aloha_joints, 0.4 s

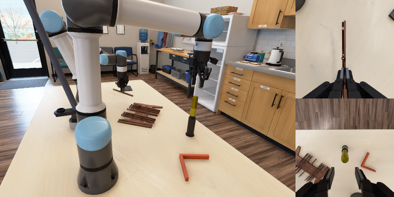R joints -2 2 95 96 89 -2, 565 -300 304, 0 1 -100, 0 -100 -1, 50. L joints -3 -20 146 126 91 -64, 340 305 93, 0 1 -100, 87 49 1, 3. Camera 39 -926 521, 36 85 -37, 92 -38 3
[-0.055, -0.347, 2.543, 2.194, 1.583, -1.117, 0.04, -0.033, 0.030, 1.652, 1.679, 1.559, -0.029, 0.58]

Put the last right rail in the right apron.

[0.250, -0.149, 2.409, 2.255, 1.571, -0.730, 0.00, -0.036, 0.032, 1.678, 1.710, 1.561, -0.033, 0.58]
